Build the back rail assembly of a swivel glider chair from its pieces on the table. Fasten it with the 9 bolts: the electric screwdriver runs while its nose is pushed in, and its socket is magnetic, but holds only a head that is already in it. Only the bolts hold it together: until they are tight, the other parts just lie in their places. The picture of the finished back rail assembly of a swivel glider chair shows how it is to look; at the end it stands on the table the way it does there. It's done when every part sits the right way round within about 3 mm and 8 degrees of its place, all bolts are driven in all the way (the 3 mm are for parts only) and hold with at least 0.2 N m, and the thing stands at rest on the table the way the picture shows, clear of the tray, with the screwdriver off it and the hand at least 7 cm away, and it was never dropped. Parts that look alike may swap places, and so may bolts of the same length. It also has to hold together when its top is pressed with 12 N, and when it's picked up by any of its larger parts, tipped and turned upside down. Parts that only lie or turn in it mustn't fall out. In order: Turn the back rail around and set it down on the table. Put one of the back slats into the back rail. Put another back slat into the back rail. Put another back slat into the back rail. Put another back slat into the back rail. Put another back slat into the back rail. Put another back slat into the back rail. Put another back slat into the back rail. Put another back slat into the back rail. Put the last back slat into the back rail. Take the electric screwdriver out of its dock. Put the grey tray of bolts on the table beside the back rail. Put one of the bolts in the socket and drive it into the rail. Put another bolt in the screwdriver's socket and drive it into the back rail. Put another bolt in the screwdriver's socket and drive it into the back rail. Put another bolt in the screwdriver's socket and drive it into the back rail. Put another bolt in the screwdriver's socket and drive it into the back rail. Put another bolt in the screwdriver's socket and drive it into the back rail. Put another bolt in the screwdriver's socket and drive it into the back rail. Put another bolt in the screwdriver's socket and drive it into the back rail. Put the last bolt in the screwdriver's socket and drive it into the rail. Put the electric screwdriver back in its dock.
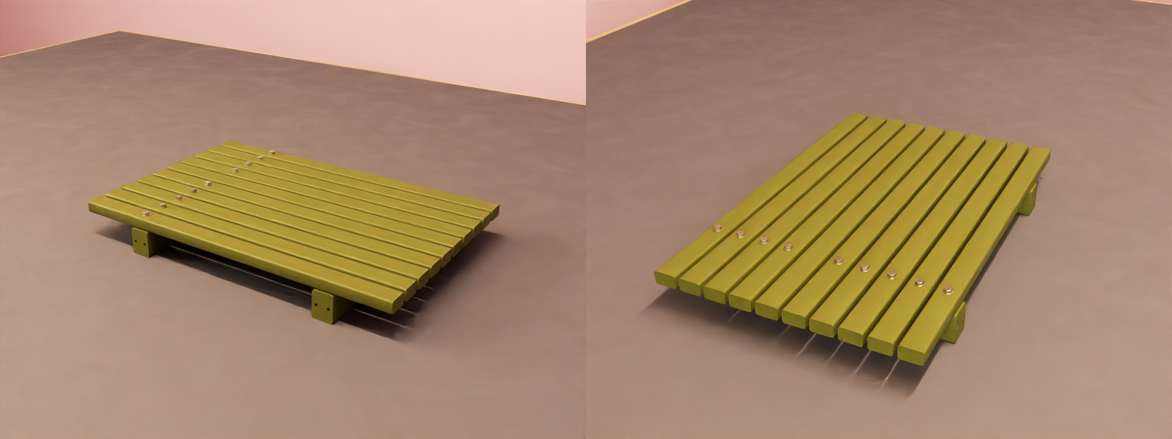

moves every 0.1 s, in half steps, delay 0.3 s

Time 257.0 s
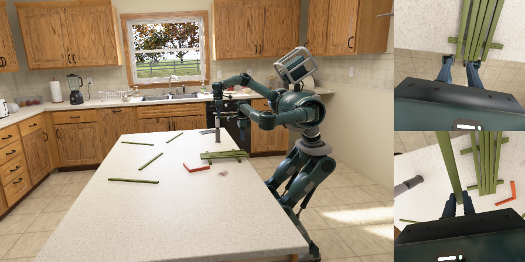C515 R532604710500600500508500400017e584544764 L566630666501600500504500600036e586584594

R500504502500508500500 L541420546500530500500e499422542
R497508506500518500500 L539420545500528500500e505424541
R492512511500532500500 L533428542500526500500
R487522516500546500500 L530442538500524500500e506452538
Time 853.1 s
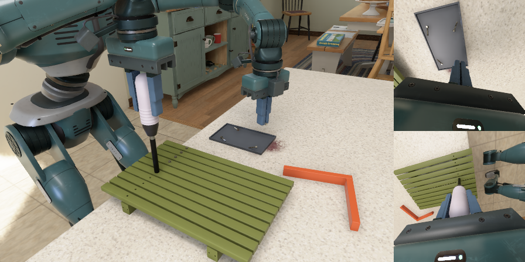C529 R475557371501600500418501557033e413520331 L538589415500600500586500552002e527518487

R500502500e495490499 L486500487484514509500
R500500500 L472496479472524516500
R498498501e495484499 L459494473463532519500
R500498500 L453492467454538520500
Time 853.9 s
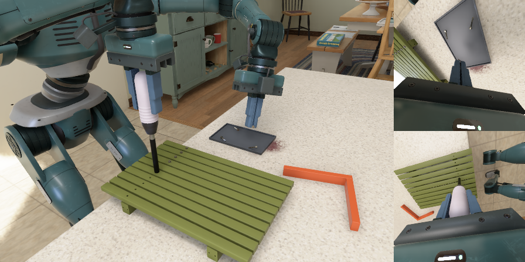C529 R475556371501600500418501557033e412517331 L528587407480593469594527519002e527524496

R500490500 L454484471439532507500
R500488500 L454486471436528504500
R500480500 L455484470435524503500
R502466503e502470503 L455484470436522500500
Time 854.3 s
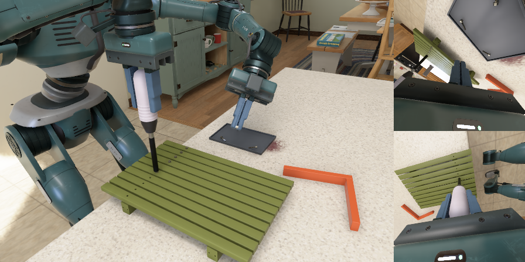C529 R475555371501600500418501557033e412516331 L518584399460571442591535479002e525535504

R508456507e507454508 L455484470436518500500
R525450516e523450517 L460484470442512499500
R543452524e538446527 L463484468452508497500
R560456533 L469484469469504499500
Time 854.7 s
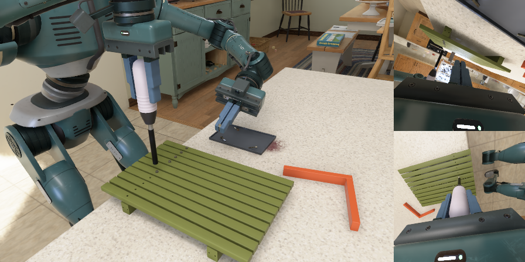C529 R475550371501600500418501557033e413513331 L508580393446536424584518449002e520551508

R571460540 L474484475484502500500
R573464543 L485486486
R567468540 L494488494
R549476530
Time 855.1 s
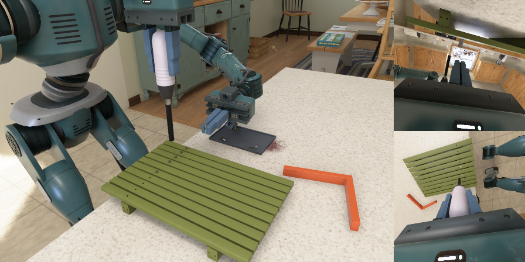C529 R486540377500600500418500557033e421502337 L500577386443513419582501443002e513564504

R530486520
R514494508
L500498500
hold
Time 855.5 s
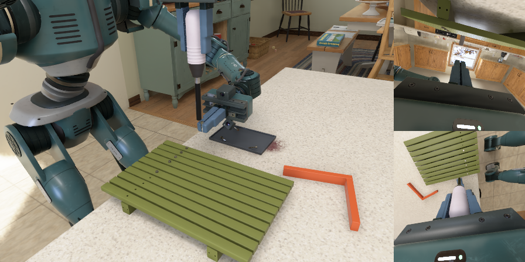C529 R498534385500600500418500557033e434498348 L499575385443511419582500442002e513564502

L500500500
hold
hold
hold
hold
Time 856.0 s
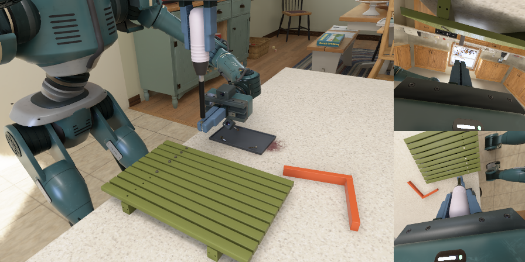C529 R500534385501600500418501557033e436498350 L499575384443512419582500442002e513564502

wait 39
L500498500
L501496502
L503492501
L503492501
L500492500
L500492500
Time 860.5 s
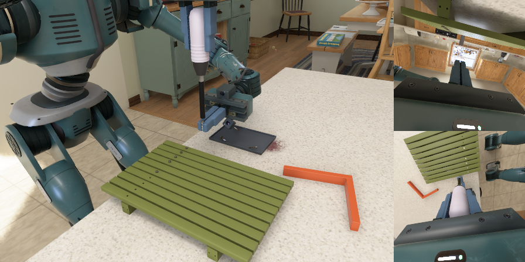C529 R499534385501600500418501557033e436498350 L499574385443512419582500442002e513564502

L500494500
L500494500
L500494500
R500498500 L500492500
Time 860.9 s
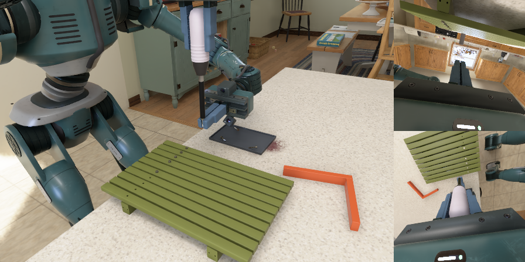C529 R499534385501600500418501557033e436498350 L499572385443512419582500442002e513563502

L500492500
L500490500
L498488501
R500498500 L500500500
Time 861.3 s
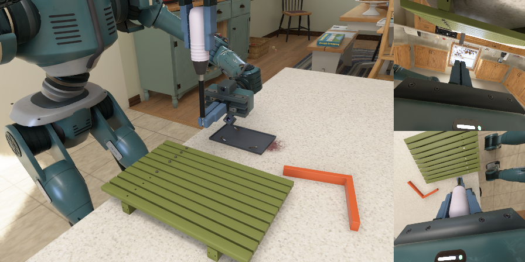C529 R499533385501600500418501557033e436498350 L499572385443512419582500442002e514563503

R500500500 L500504500
hold
hold
hold
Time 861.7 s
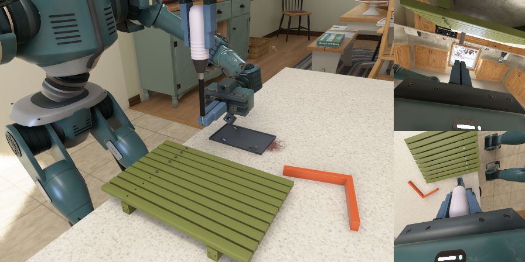C529 R500533385501600500418501557033e436497350 L500571385443512419582500442002e514563503

hold
L500498500
L500494500
L498490501
L498488501
L500486500
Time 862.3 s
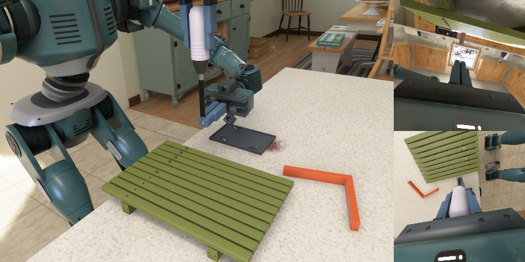C529 R499533385501600500418501557033e436497350 L500571385443512419582500442002e514563503

L500486500
L500488500
hold
L500496500
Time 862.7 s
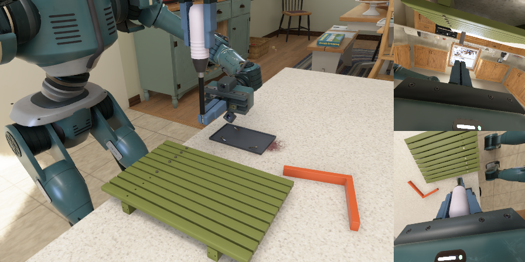C529 R499532386501600500418500557033e436497350 L500570385443513419582500442002e514562503

L500502500
L499504498
L499502498
hold
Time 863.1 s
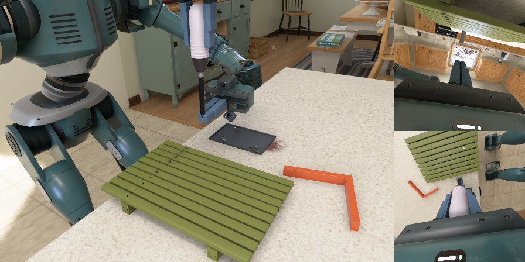C529 R499532386501600500418500557033e436497350 L500569385443512419582500442002e515562503

hold
hold
hold
hold
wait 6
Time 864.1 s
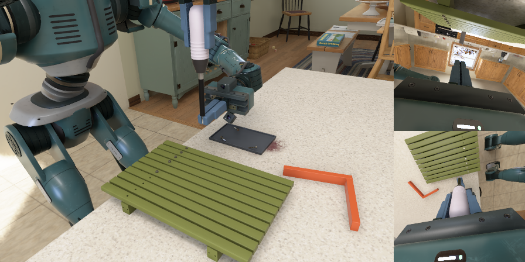C529 R499533385501600500418501557033e436497350 L499570385443512419582500442002e514562503

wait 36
L500498500500500500514
L500498500500500500510
hold
hold
L500504504
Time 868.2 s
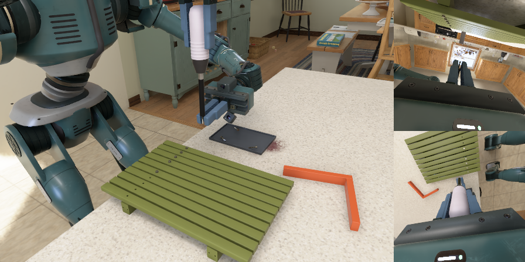C529 R499533385501600500418501557033e436497350 L499570385443512419582500442012e514562502

L507502512
L513504523504500500500
R496498498 L520510535516498500500
R485502490e483492487 L525516543532496500500
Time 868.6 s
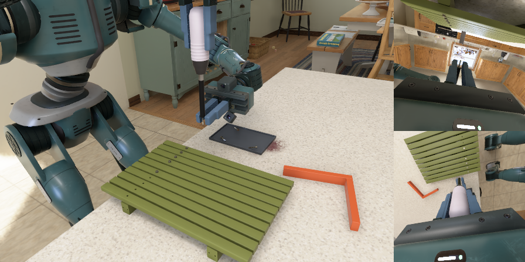C529 R499533385501600500418501557033e436497350 L500570385443512419582500442012e514562503

R468510479 L525520548550492499500
R447518468 L523522549561488498500
R430526457 L522524550563484497500
R420528453 L522524550563480497500
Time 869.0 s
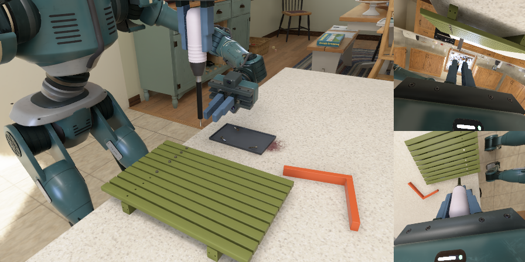C529 R497534384501600500418501557033e434497349 L504573393444526421583510445012e517557509

R417532451 L525524552565476493500
R424532456 L526522554564472491500
R442532464 L525520555560470489500
R462530473 L526520557559468487500
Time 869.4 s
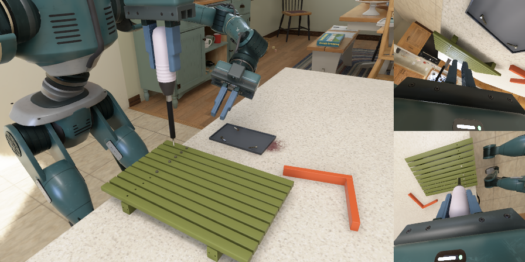C529 R482540374501600500418501557033e421501337 L509578405455562436590530467012e522540514

R481524488 L525520555556466484500
R494514497 L525518555554464481500
L526518554550462478500
R500500500 L524522551545466479500
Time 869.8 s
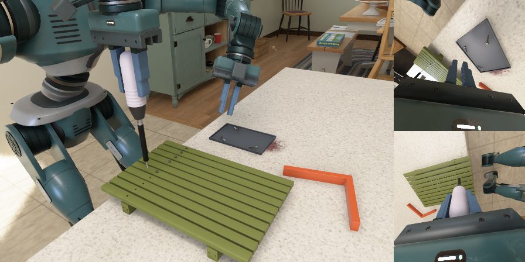C529 R470547367501600500418501557033e407506330 L515582417475589463596528503012e525528513

L516528537534474483500
L511530524521484488500e503494477
Re498494501 L505528513510492494500
L502520503
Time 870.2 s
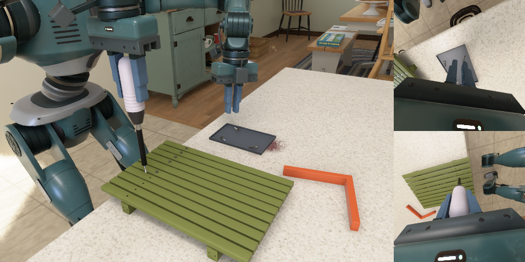C529 R470549367501600500418501557033e406507330 L520587428495600493594507535012e526522507

L500510500
hold
hold
hold
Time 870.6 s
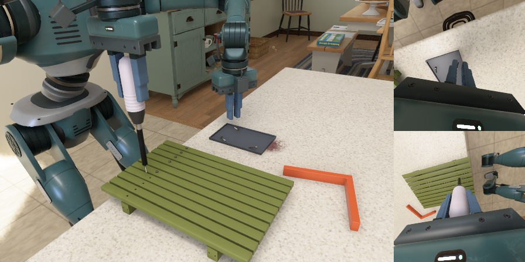C529 R470549367501600500418501557033e406506330 L521592431500600500592500540012e527521504

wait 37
R502500499
R506504499
R508506498
R510506497
R505504497
R502504499
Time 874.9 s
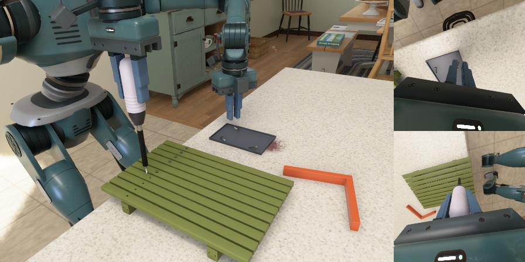C529 R471549367501600500418501557033e406507330 L521592431500600500592500540012e527522504

R500506500
R500506500
R500506500
R498504501
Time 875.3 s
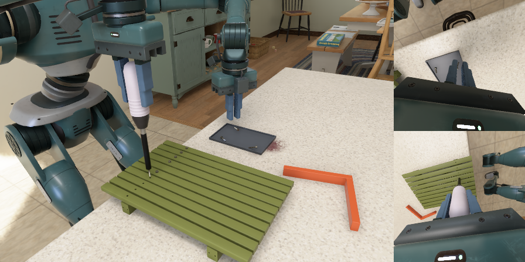C529 R472551366501600500418501557033e407507330 L521592431500600500592500540012e527522504

R498504501
R500504500
R500504500
R500502500
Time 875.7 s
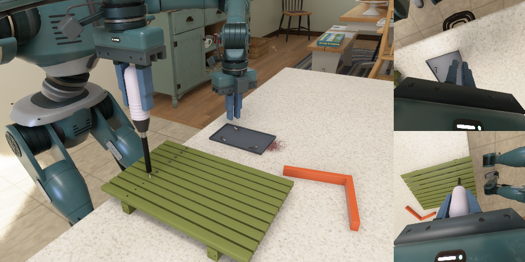C529 R472553366501600500418501557033e407508330 L521592431500600500592500540012e527522504

R500502500
R500502500
R498504501
R498504501
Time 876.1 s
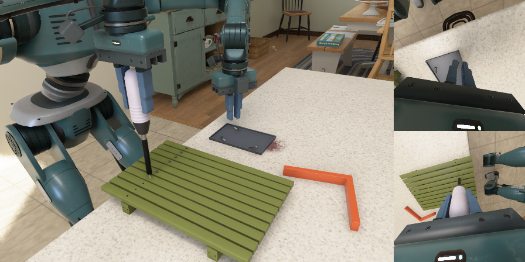C529 R472554366501600500418501557033e407509330 L521592431500600500592500540012e527522504

R500502500
R500504500
R500498500
hold
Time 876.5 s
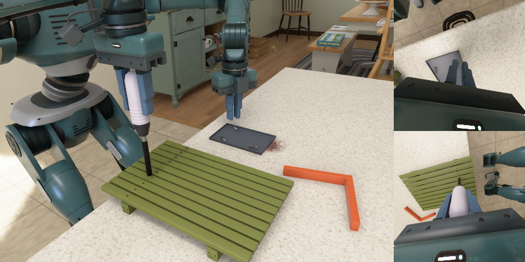C529 R472555366501600500418501557033e406509330 L521592431500600500592500540012e527522504

hold
hold
hold
hold
